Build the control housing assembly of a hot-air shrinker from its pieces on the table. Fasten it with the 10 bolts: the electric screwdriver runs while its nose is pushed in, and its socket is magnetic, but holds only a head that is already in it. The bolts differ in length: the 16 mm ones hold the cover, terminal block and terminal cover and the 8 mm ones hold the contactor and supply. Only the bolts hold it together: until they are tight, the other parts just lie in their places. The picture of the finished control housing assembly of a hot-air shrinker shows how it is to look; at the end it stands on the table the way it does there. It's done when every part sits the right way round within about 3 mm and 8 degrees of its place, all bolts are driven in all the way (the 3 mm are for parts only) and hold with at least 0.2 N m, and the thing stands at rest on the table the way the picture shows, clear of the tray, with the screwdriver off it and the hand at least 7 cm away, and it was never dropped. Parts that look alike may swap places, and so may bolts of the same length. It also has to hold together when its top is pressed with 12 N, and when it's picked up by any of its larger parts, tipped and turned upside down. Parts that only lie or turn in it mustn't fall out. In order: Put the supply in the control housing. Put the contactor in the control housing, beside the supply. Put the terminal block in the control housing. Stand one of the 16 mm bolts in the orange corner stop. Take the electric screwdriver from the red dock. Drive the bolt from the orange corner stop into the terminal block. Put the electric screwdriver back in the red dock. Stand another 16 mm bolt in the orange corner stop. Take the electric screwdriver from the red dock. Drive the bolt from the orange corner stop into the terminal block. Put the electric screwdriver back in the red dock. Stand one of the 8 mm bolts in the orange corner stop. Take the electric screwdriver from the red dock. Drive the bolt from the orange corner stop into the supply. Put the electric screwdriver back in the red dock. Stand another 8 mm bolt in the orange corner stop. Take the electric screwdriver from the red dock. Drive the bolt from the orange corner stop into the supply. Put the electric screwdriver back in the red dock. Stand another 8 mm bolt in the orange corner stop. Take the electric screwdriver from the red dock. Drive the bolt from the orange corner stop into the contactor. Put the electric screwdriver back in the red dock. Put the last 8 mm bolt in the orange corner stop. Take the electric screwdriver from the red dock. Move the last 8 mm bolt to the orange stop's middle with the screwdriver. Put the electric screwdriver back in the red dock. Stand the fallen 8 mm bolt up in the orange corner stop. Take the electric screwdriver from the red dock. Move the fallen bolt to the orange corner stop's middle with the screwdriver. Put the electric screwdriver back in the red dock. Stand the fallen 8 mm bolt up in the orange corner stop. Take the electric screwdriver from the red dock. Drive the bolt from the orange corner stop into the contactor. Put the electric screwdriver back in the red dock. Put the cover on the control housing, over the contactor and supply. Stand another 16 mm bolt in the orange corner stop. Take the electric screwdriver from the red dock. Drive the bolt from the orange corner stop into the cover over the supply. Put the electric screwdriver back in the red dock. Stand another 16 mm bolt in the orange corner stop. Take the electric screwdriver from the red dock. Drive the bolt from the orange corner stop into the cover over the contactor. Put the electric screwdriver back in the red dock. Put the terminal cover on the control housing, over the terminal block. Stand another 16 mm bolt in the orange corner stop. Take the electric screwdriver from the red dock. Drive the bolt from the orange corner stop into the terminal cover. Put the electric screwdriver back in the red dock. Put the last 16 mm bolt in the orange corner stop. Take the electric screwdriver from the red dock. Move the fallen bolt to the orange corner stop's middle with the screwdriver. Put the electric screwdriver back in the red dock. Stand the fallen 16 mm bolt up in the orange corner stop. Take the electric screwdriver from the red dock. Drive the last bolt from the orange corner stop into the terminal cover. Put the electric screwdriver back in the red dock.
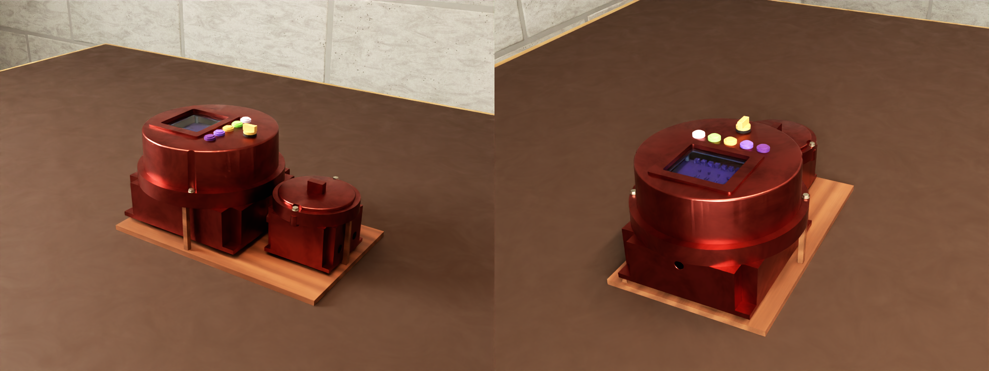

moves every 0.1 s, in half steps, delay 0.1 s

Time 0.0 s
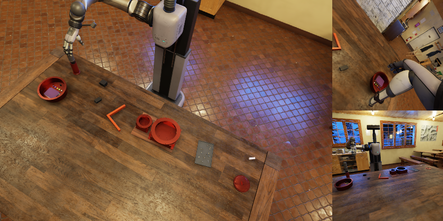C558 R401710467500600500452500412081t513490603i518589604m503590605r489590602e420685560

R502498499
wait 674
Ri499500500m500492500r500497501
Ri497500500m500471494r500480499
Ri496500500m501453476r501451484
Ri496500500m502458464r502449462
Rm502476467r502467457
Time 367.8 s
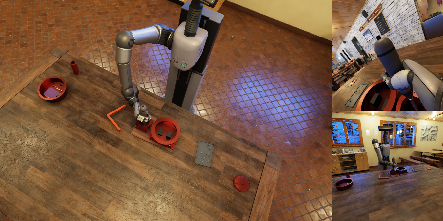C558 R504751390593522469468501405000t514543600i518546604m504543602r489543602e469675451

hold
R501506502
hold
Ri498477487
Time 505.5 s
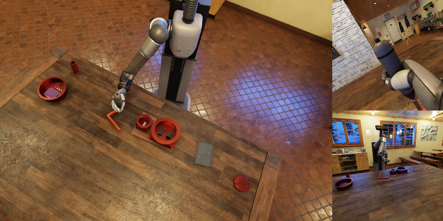C558 R469729387544525414410503456000t514542600i518548605m503546604r490546601e509658447

R579482491507456503500
R581482494507456503500
R580482500505456504500
R580484504505456504500
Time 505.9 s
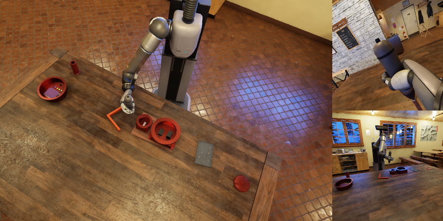C558 R484727385565529429425504433000t514542600i518548605m503546604r490546601e509654450

R577484511506456506500e494482518
R576486516506456506500
R571486520503458505500
R569492521503458505500
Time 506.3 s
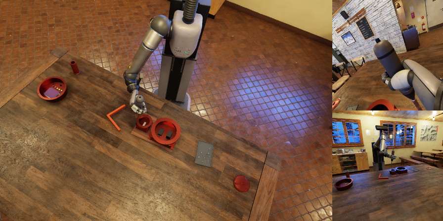C558 R498725386580532450446505416000t514542600i518548605m503546604r490546601e510651453

R566498523503456505500
R562506525504456507500e501502497
R557514531504456507500e486502497
R553518533503458508500
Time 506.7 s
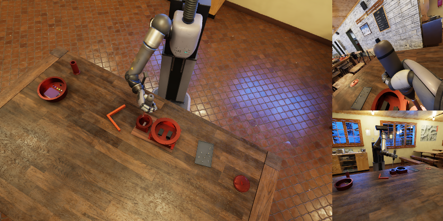C558 R511725390590536474470506405000t514542600i518548605m503546604r490546601e511651453

R547524534501460506500
R542526533501464506500
R527528525500474504500
R511526514499484503500
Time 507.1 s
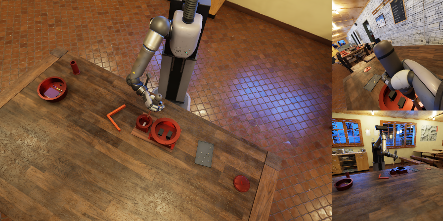C558 R519729397592539497494506400000t514542600i518548605m503546604r490546601e510653451

R503520508
hold
R501500502
hold
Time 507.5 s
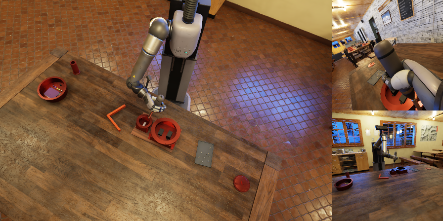C558 R521734399592539504501506400000t514542600i518548605m503546604r490546601e509656449

hold
R501496502499500503500
hold
hold
hold
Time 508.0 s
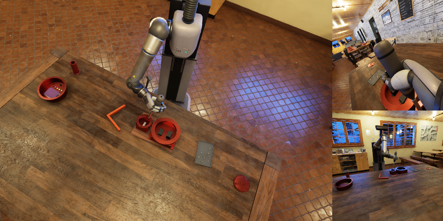C558 R521733398592540503501506400000t514542600i518548605m503546604r490546601e509656449

hold
hold
hold
hold
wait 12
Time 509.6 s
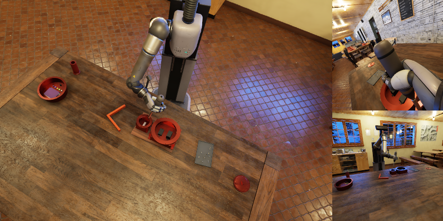C558 R521733398592540503501506400000t514542600i518548605m503546604r490546601e509656449

hold
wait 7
R501500502
R499508503
R497520502
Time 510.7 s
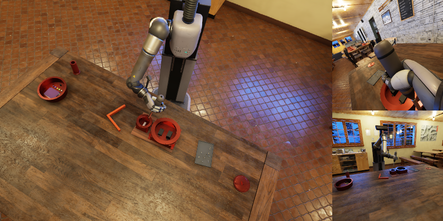C558 R521734398592540503501506400000t514542600i518548605m503546604r490546601e509656449

R492532503
R489542502501502502500
R489548502
R490546504
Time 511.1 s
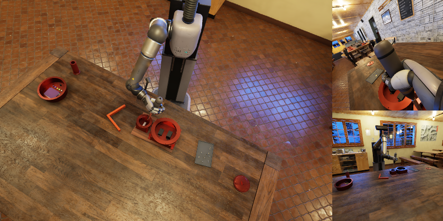C558 R519739399592540503501506400000t514542600i518548605m503546604r490546601e507660446

R493538504
R495526503
R498514504
hold
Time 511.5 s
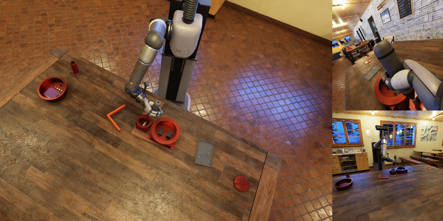C558 R517747399592540503500507400000t514542600i518548605m503546604r490546601e504665443

hold
hold
hold
hold
hold
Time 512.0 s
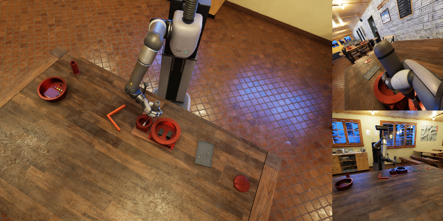C558 R517748399592540503500507400000t514542600i518548605m503546604r490546601e503666443

hold
hold
hold
hold
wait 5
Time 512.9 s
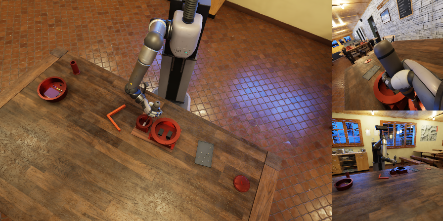C558 R517748399592540503500507400000t514542600i518548605m503546604r490546601e503666443

hold
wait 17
R499498503
R496498505501500502500
hold
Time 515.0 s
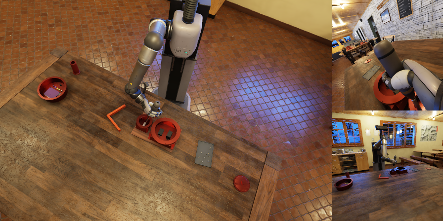C558 R517748399592540503500507400000t514542600i518548605m503546604r490546601e503666443

hold
R501498502
hold
hold
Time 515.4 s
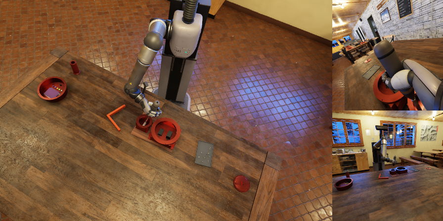C558 R516748399591540503500507400000t514542600i518548605m503546604r490546601e503666443

hold
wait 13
R501498502
R501500502
R500502500
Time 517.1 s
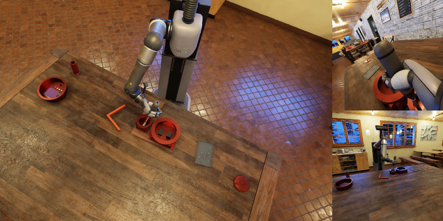C558 R516748399591540503500507400000t514542600i518548605m503546604r490546601e503666443

R500502500
R501502502
R501502502
hold
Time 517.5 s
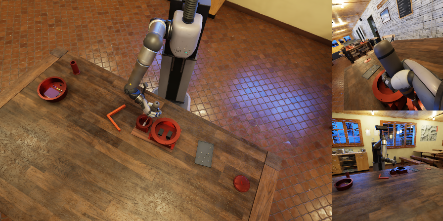C558 R516749399591540503500507400000t514542600i518548605m503546604r490546601e503667443

hold
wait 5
R498494504499500498500
R492492505497500495500
R486490504497500492500
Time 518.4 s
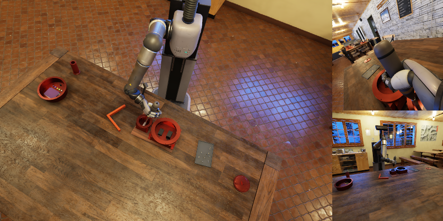C558 R516749399592540503500507400000t514542600i518548605m503546604r490546601e502668442

R484490505498500489500
R483490506499500487500
R481490507498500485500
R480490505496500486500
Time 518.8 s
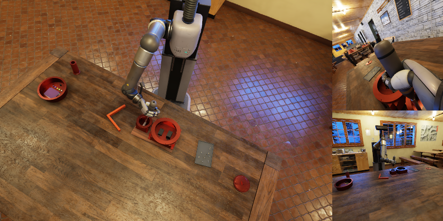C558 R513748400594533503501506400000t514542600i518548605m503546604r490546601e498669442

R480492505496500486500
R482494504499500487500
R483494503499500487500
R486494504498500489500t504505498
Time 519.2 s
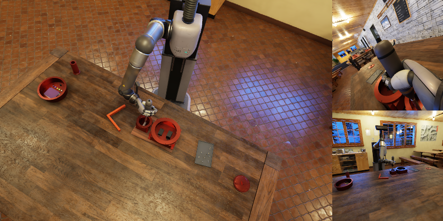C558 R509747400597524502501504400000t514542600i518548605m503546604r490546601e493672442

R489494505497500492500
hold
R499496503
hold
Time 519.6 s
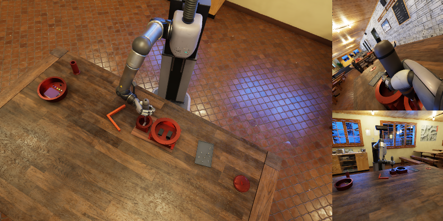C558 R507746401598518502501503400000t514542600i518548605m503546604r490546601e490674443

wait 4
R501500502t505514493i499488495m500497499r500498499
R501502502t506520487i499484492m500495497r500497499
R501504502t506520487i499483492
R503506501t506519488i500482491m500496498
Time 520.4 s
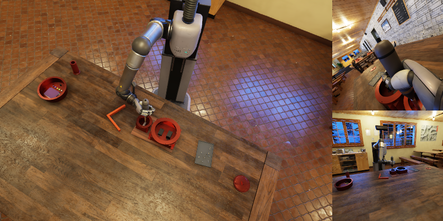C558 R507747401598518502501503400000t515544599i517548605m503544603r489545601e489675443

R504506502i500481491m500498499
R502506503t505518489
R502506503i499481491
R501508502
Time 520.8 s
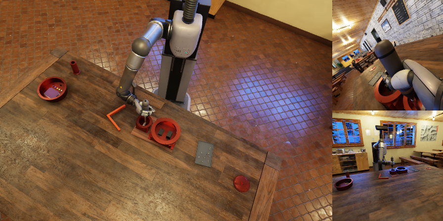C558 R507748401598518502501502400000t515544599i517548604m503541601r489544601e489676442

R503504501
hold
R501502502
R501504502
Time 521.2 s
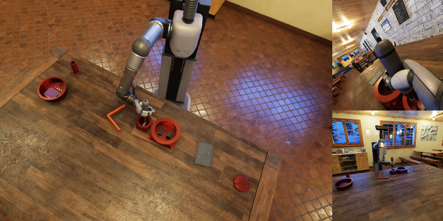C558 R507748401598519502501502400000t515545599i517548605m503541601r489544601e489676442

Rt505518489r500500501
Ri500480490
R503504501
Rr501498499
